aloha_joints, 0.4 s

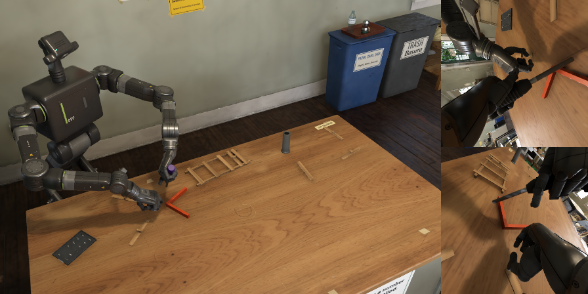R joints 79 30 -93 73 86 -39 -9, 590 -92 801, -1 0 -100, 64 77 0, 3, tips 17 34 106, 18 61 108, 6 43 74, -10 40 66, -21 39 60. L joints 80 19 -78 66 -95 45 98, 668 6 917, 71 -4 -70, 24 95 19, 0, tips 63 -97 79, 21 -37 85, 5 -30 72, -10 -28 66, -29 -45 75. Torso joints 271. Base. Camera 1566 -856 2001, -49 64 -59, 81 58 -5
[1.402, 0.331, -1.367, 1.153, -1.652, 0.780, 1.717, 0.00, 0.063, -0.097, 0.079, 0.021, -0.037, 0.085, 0.005, -0.030, 0.072, -0.010, -0.028, 0.066, -0.029, -0.045, 0.075, 1.373, 0.532, -1.630, 1.281, 1.501, -0.689, -0.149, 0.03, 0.017, 0.034, 0.106, 0.018, 0.061, 0.108, 0.006, 0.043, 0.074, -0.010, 0.040, 0.066, -0.021, 0.039, 0.060, 0.271, 0.000, 0.000, 0.000]

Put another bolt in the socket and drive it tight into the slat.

[1.391, 0.351, -1.333, 1.236, -1.642, 0.740, 1.783, 0.00, 0.064, -0.096, 0.080, 0.021, -0.037, 0.081, 0.005, -0.032, 0.069, -0.011, -0.030, 0.063, -0.029, -0.045, 0.074, 1.339, 0.628, -1.584, 1.336, 1.613, -0.726, -0.381, 0.03, 0.017, 0.034, 0.106, 0.018, 0.061, 0.108, 0.006, 0.043, 0.073, -0.010, 0.041, 0.066, -0.021, 0.039, 0.060, 0.271, 0.000, 0.000, 0.000]
